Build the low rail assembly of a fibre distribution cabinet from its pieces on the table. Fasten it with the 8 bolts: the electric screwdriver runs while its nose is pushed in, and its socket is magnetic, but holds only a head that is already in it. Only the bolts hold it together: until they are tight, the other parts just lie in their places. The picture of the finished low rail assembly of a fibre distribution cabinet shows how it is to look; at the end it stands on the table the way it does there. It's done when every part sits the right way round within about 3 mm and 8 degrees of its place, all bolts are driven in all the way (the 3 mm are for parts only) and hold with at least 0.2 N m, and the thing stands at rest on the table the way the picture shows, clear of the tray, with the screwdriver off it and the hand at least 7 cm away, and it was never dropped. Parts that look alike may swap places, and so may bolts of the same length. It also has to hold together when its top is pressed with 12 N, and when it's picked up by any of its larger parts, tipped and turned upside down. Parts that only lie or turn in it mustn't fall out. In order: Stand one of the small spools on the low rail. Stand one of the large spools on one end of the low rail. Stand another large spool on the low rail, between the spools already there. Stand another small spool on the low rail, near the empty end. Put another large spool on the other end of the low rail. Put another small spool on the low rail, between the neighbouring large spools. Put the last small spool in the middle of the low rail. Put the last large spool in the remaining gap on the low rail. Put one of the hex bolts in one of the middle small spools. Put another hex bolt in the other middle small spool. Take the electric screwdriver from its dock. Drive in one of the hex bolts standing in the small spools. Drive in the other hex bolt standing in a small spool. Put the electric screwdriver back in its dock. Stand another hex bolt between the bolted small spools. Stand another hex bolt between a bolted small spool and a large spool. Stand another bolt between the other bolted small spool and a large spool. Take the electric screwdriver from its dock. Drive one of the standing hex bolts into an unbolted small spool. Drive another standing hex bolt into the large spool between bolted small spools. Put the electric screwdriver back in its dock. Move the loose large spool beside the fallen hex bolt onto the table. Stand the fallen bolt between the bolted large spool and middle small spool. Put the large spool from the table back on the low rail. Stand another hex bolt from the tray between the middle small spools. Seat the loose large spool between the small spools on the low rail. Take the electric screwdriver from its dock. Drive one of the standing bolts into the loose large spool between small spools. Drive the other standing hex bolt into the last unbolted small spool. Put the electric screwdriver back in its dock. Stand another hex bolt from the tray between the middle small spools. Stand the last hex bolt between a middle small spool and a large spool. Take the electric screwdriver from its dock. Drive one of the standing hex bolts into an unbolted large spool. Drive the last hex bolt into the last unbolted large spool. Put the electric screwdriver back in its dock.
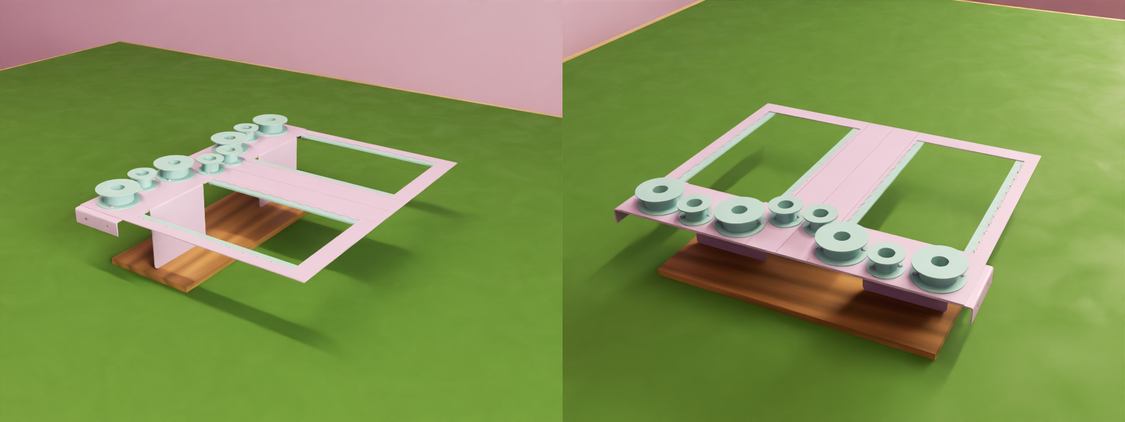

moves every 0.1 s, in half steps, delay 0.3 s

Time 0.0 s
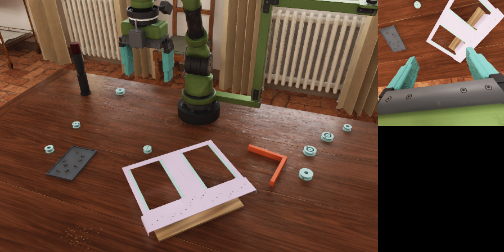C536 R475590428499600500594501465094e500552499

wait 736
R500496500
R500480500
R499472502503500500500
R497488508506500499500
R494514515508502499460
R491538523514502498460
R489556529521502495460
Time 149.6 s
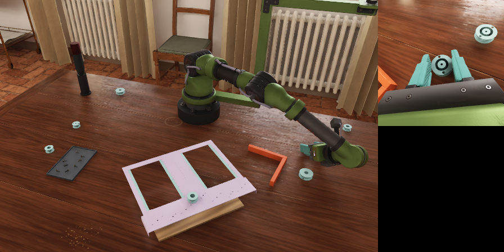C536 R600676463483553583598500520040e552616459

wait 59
R500494497494500501500
R501486496486500502500
R499484494472500505500
R499488494457500506500e484418513
R498490496445500506500
R500492497441502505500
R500494500439504504500
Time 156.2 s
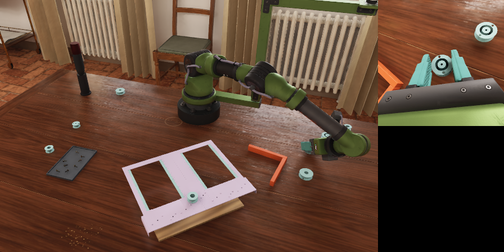C536 R600674462482562576598504520040e551609459

R500498503440504502500e487418547
R499502504442506499500e483434539
R502504504445506496500e483448535
R502504504447506495500e487460530
R504506505451506493500e493470527
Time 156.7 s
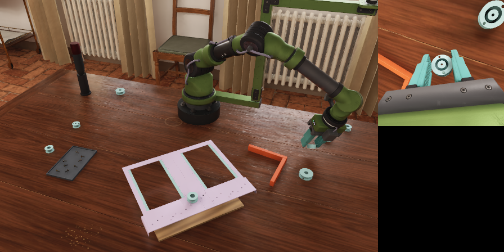C536 R600672462480594528598517510040e547584470

R502508504454506492500e498478523
R502508501455506491500e502484521
R503508500458506490500e507492517
R503508500460504491500e512500511
R501508498462504491500e514504508
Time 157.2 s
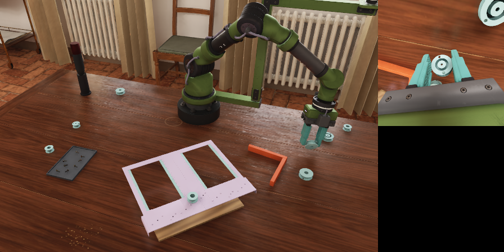C536 R600674463486598486599514499040e544573478

R502508497468504490500e515508506
R501508496479502492500
R501510498488502496504e511510495
R501508498494502498500
hold
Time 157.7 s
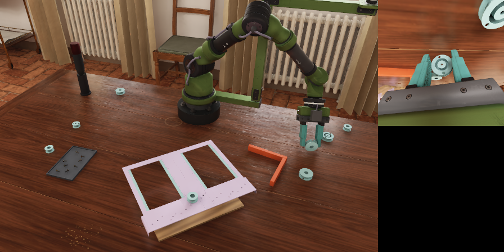C536 R601676463495587451600501492040e548573481

hold
hold
hold
hold
R501500498508500499500e487504484
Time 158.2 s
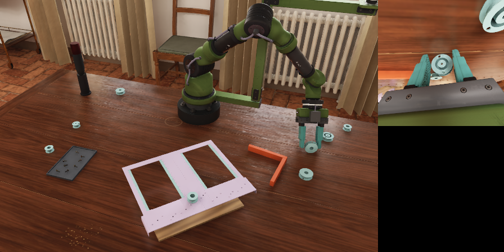C536 R601677463495585448600500491044e549575480

R500498497518500498500
R498500496531500497500
R500500497544500496500
R501498496552500495500e443524438
R501498496555500494500
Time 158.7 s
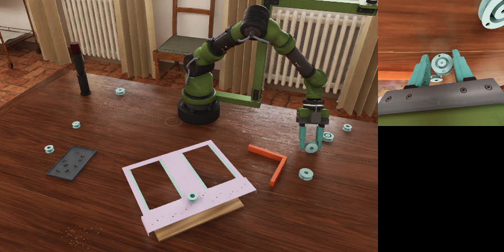C536 R601677462496590456600500491044e546575477

R499498494555500494500
R502498494556500493500
R502498494558500494500e466568444
R499500494558498494500
R498500496556498493500
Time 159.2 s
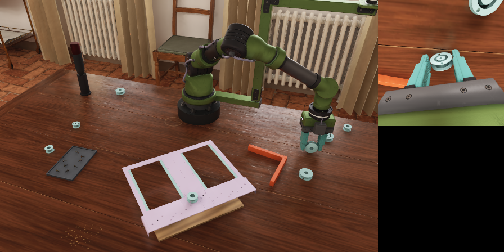C536 R601676461501600504600500490044e533582462

R498500496555500494500
R500500497552500495500
R500500497548500494500
R500500497539500496500e512560489
R500500497528498498500
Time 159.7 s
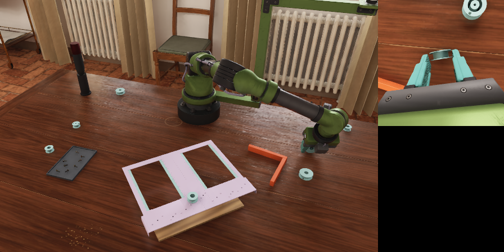C536 R601676459506583555599500490044e527601450

R501502498516498499500
R500502500
hold
hold
hold
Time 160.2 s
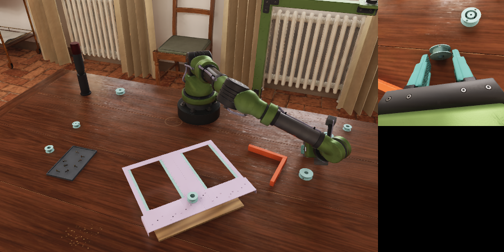C536 R601676459508565576600499491044e530615448

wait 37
R500500503
R501502506
hold
R500500503
R500500503500500500497
hold
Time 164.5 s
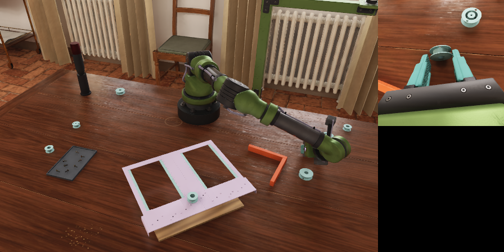C536 R601676459507565576600500491044e530615448

hold
hold
hold
R501500498500500500497
hold
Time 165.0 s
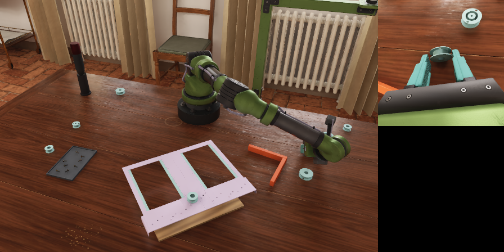C536 R601676460507564576600500491043e530615448

hold
hold
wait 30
R498494499498502499500
R497476498491504499500
R490462490483506496500
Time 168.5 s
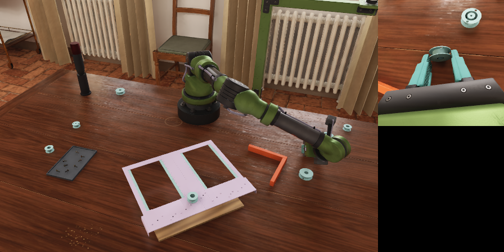C536 R601676460507564576600500491040e530615448

R477462477473508493500e442444499
R460470463466512493500
R440478446456514494500
R425484433449516496500
R417484427447516499500e414420540
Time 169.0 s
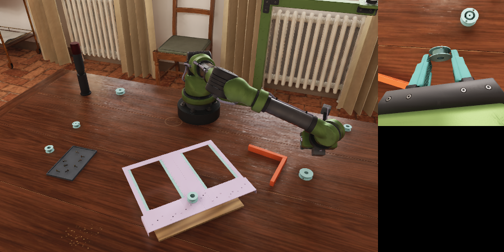C536 R597669456514576564599494485040e522606448

R413482425444516503500
R414480423444516510500
R416480422446516514500e468428560
R416478422447514517500
R414478423448514522500
